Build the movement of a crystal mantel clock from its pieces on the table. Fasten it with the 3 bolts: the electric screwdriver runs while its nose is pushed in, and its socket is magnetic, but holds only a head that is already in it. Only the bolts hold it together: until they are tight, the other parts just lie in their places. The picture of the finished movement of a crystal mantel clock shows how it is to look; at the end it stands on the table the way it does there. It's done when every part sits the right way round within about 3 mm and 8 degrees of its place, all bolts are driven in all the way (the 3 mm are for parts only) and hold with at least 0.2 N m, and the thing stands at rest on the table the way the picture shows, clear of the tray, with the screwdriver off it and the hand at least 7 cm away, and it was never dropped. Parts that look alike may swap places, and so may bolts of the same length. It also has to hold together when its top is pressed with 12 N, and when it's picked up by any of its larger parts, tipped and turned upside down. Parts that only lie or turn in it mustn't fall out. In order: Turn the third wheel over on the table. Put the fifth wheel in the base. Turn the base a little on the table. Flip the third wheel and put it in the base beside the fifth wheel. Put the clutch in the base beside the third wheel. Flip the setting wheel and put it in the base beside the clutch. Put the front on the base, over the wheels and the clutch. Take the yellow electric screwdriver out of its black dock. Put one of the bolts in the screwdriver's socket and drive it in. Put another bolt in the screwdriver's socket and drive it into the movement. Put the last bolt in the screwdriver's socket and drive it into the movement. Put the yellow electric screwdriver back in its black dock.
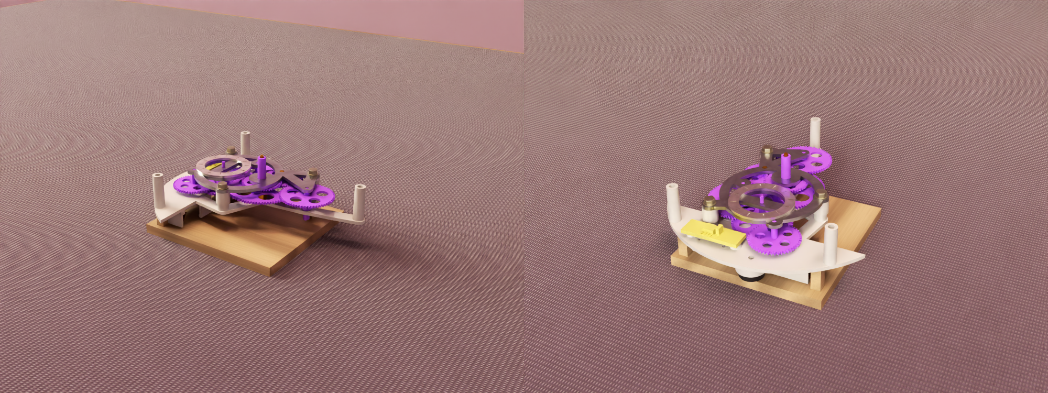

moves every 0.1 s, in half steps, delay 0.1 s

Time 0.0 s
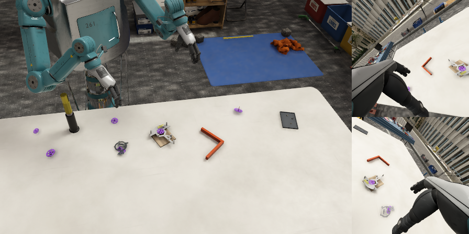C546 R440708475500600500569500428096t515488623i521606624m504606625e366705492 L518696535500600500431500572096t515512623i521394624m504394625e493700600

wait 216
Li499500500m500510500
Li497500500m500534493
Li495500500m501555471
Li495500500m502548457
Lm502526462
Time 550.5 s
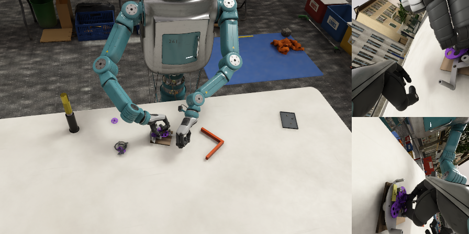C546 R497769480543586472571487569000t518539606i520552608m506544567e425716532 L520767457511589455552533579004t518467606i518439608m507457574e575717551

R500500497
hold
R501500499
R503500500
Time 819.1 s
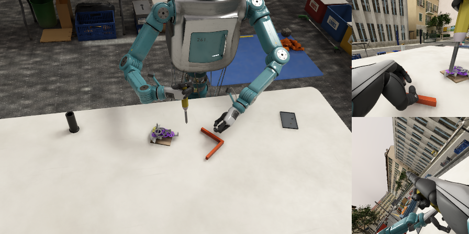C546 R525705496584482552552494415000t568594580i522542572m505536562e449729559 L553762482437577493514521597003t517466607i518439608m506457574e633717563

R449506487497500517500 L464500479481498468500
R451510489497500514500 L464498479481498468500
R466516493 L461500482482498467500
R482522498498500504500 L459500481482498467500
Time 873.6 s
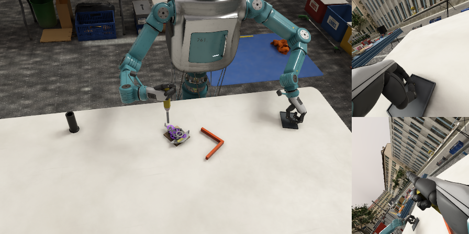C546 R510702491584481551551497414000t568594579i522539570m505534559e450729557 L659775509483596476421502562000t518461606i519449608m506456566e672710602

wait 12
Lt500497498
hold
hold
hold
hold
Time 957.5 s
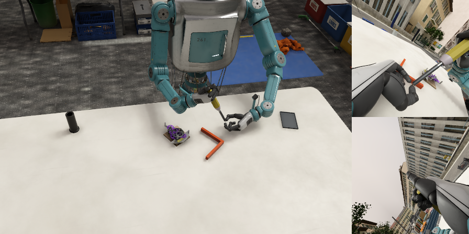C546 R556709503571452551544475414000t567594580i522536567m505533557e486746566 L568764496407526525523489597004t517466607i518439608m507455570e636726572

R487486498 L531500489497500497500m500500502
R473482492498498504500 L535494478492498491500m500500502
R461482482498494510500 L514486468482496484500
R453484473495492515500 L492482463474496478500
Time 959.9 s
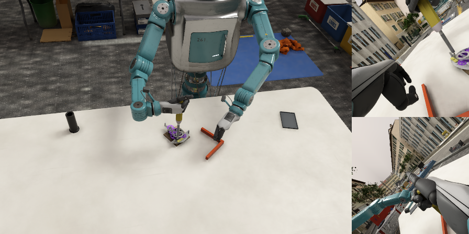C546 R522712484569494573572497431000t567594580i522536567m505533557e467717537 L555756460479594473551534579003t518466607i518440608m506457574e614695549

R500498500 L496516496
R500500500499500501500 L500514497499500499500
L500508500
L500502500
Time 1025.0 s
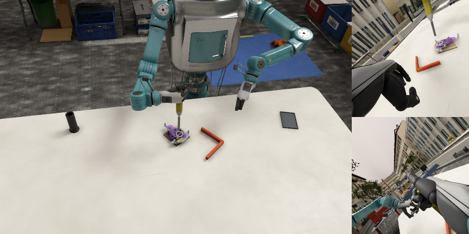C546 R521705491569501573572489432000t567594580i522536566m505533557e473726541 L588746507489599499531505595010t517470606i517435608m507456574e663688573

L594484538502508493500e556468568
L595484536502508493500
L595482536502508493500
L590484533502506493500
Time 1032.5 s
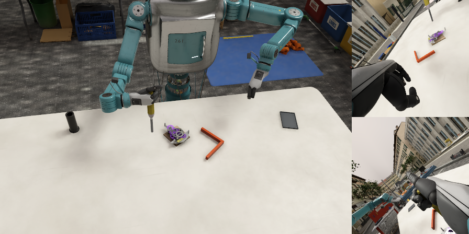C546 R487704486569501572572489431000t567594580i522536566m505533557e440726536 L595739516500600501541499591010t517470606i517435608m507456574e647680596

B500487499
hold
hold
hold
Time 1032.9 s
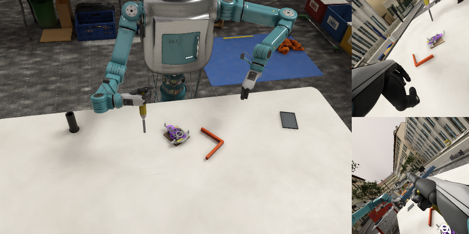C546 R484704485570501572571489431000t567594580i522536566m505533557e436726536 L592739516499600501541499591010t517470606i517435608m507456574e644680596

hold
hold
hold
hold
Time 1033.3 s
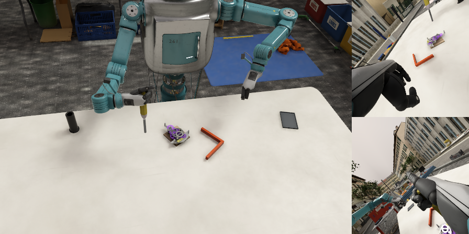C546 R484704485570501572571489431000t567594580i522536566m505533557e436726536 L592739516499600501542499591010t517470606i517435608m507456574e644680596

hold
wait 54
R499498501
R486486502499504501500
R470472506500508500500
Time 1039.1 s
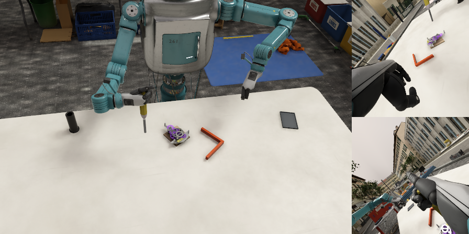C546 R483704485570501572571489431000t567594580i522536566m505533557e436726536 L592739516499600501542499591010t517470606i517435608m507456574e644680596

R449458510500512500500
R435450512500516500500
R428448511501520501500
R426454509503522500500
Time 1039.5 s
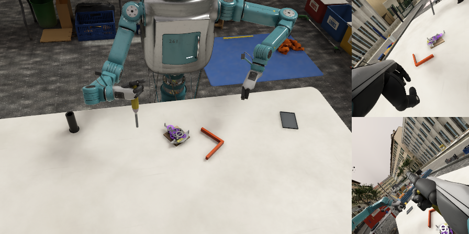C546 R472695487577500564564490424000t567594580i522536566m505533557e427727540 L592739516499600501542500591010t517470606i517435608m507456574e644680596

R423460507503524500500
R422468508503524500500
R419474508501526499500
R416480508501526499500
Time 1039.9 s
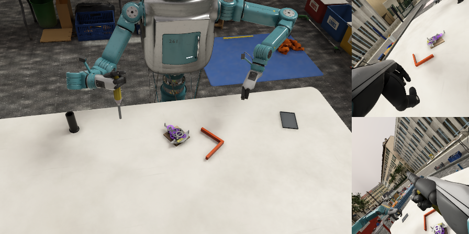C546 R456688487587499549549492413000t567594580i522536566m505533557e417727546 L592739516499600501542500591010t517470606i517435608m507456574e644680596

R415482506503528500500
R415486506503528500500
R415490504503526500500
R415496504503526500500
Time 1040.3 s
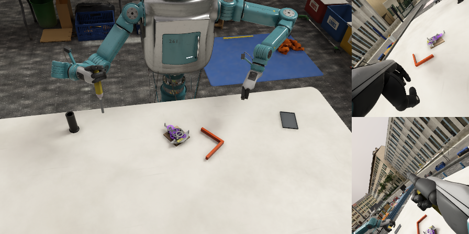C546 R438684488595497530530493405000t567594580i522536566m505533557e409726553 L592739516499600501542500591010t517470606i517435608m507456574e644680596

R414502505503526500500
R412506506503524500500
R411508508501522501500
R412514509501520501500
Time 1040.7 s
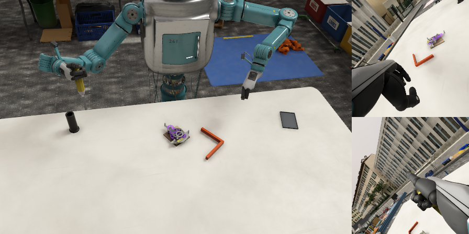C546 R419685488599496512512496401000t567594580i522536566m505533557e403724559 L592739516499600501542500591010t517470606i517435608m507456574e644680596

R419528508501514501500
R430548508501510501500
R456568506501506501500
R484584504
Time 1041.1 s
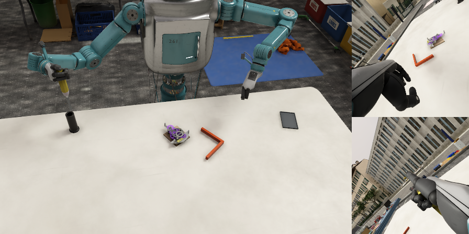C546 R403693489600496501501497400000t567594580i522536566m505533557e400723563 L592739516499600501542500591010t517470606i517435608m507456574e644680596

R499580501
R501566501
R500548503
R501534501
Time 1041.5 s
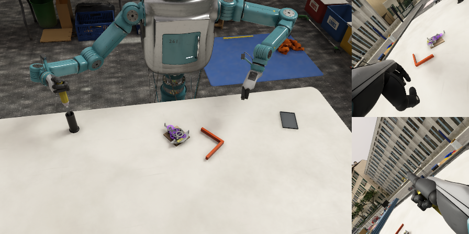C546 R402709489600496501501497400000t567594580i522536566m505533557e402727564 L592739516499600501541499591010t517470606i517435608m507456574e644680596

R500516500
hold
hold
hold
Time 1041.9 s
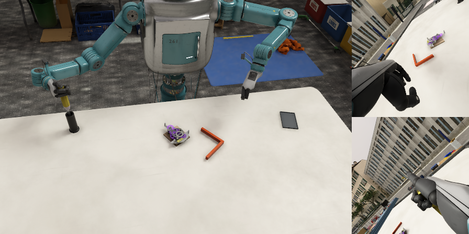C546 R402712490600496501501497400000t567594580i522536566m505533557e402727564 L592739516499600501542499591010t517470606i517435608m507456574e644680596

hold
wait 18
R501500501
R501510501
R500522500
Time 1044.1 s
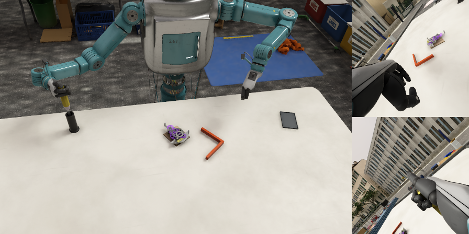C546 R402713490600496501501497400000t567594580i522536566m505533557e403727564 L592739516499600501542499591010t517470606i517435608m507456574e644680596

R501532499501500501500
R503538500
R503536500
R500528500500500503500
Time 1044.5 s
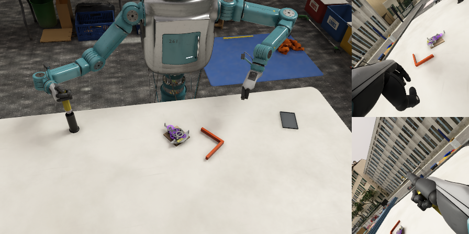C546 R402720490600496501501498400000t567594580i522536566m505533557e404728564 L592739516499600501542499591010t517470606i517435608m507456574e644680596

R499518499
R499512499
R500508500
R500506500
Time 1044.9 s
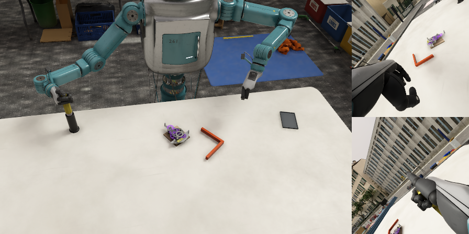C546 R402723489600497501501498400000t567594580i522536566m505533557e404728564 L592739516499600501542499591010t517470606i517435608m507456574e644680596

hold
hold
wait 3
R500502500i500502495m500503496
Ri500506511m500504515
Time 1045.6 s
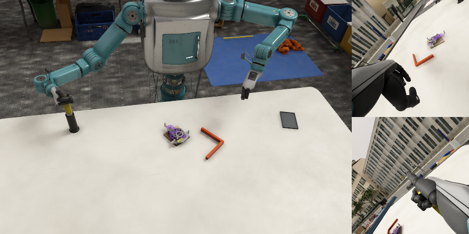C546 R402724489600497501501498400000t567594580i522536566m505533557e404728564 L592739516499600501542499591010t517470606i517435608m507456574e644680596

Ri500524531m500520539
Ri501540535m500545548
R500502500500500497500i501534524m500549536
Rt497502500i501519509m500529515
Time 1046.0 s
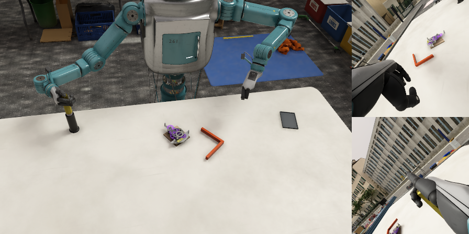C546 R402724489600498501501498400000t567594580i522565600m506561603e403728564 L592739516499600501542499591010t517470606i517435608m507456574e644680596

Rt496502500i501510502m499514504
Rm500504501
Rt496502500
Rt497502500
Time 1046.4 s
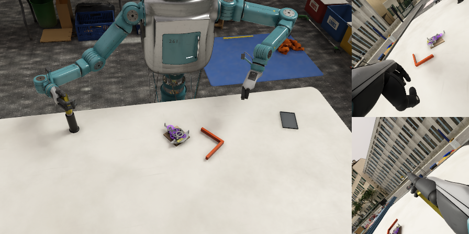C546 R402724489600498501501498400000t565595580i523580604m505584611e403728564 L592739516499600501542499591010t517470606i517435608m507456574e644680596

hold
R497504503
R494504506t496502499
R490504510
R487504512
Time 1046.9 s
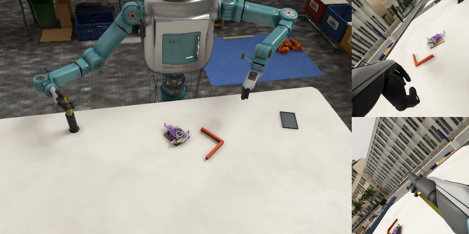C546 R401724490600498501501498400000t564596580i523580604m505584611e403727564 L592739516499600501542500591010t517470606i517435608m507456574e644680596

R487502512
R488498511
R493488507
R497472503t502499501
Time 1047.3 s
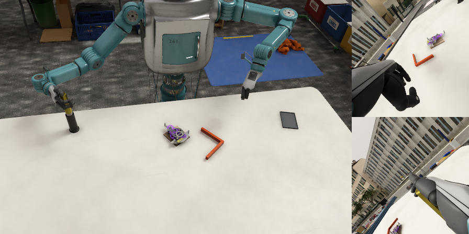C546 R399724492600497501501498400000t562597579i523580604m505584611e402727565 L592739516499600501542499591010t517470606i517435608m507456574e644680596

R500454500
R500440500t502499500
R499432501
R497434503
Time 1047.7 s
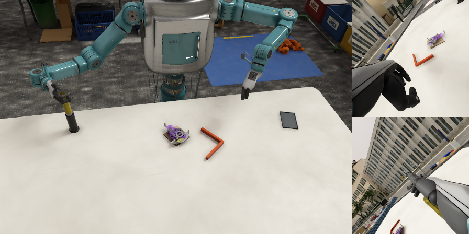C546 R398713493600497501501498400000t564596580i523580604m505584611e401726566 L592739516499600501541499591010t517470606i517435608m507456574e644680596

R499452501
R500472500
R500488500
hold
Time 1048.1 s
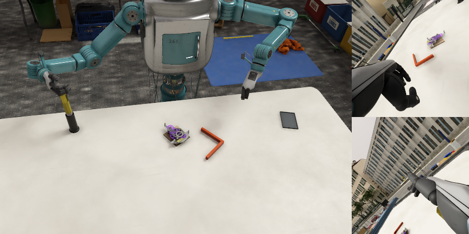C546 R398704493600497501501498400000t564596579i523580604m505584611e399724565 L592739516499600501541499591010t517470606i517435608m507456574e644680596

hold
hold
hold
hold
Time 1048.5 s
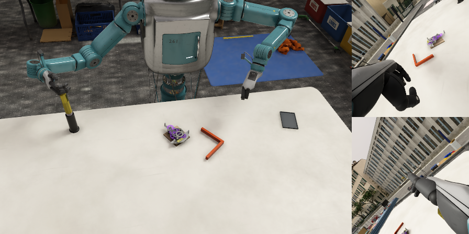C546 R398704493600497501501498400000t564596579i523580604m505584611e399724565 L592739516499600501542499591010t517470606i517435608m507456574e644680596

hold
hold
hold
hold
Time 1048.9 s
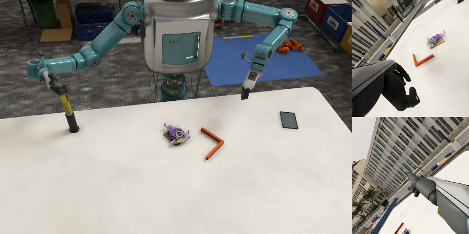C546 R398704493600497501501498400000t564596579i523580604m505584611e399724565 L592739516499600501542499591010t517470606i517435608m507456574e644680596

done
